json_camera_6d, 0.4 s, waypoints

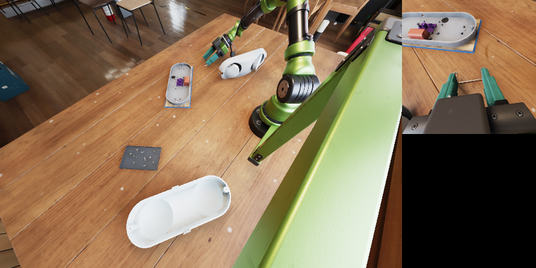R 35 -437 789, -75 51 42, -31 -84 45, 47. Camera 527, 0 -47 -88
{"arm": {"position": [0.035, -0.437, 0.789], "rotation": [-0.580, -0.207, -0.788, -0.312, -0.837, 0.449], "gripper": 0.047}}

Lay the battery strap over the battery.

{"arm": {"position": [0.011, -0.425, 0.749], "rotation": [-0.784, -0.111, -0.611, -0.264, -0.830, 0.491], "gripper": 0.041}}
